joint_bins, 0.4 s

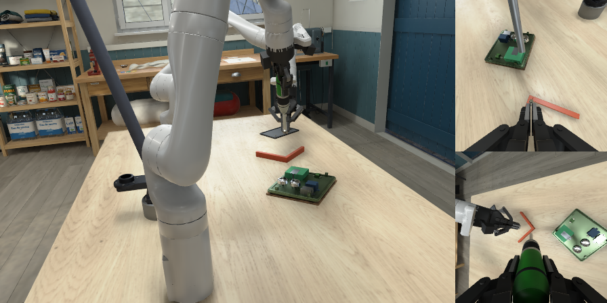R joints 30 18 -23 95 -2 41 -50, 387 110 1060, 17 44 -88, 4 -90 -44, 37. L joints -53 64 -71 100 27 63 96, 447 282 880, -21 -54 -81, -90 44 -7, 2. Camera 70 -945 1265, 12 93 -34, 99 -16 -7

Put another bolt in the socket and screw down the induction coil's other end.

128 128 128 128 128 128 128 85 135 130 125 140 107 112 106 0
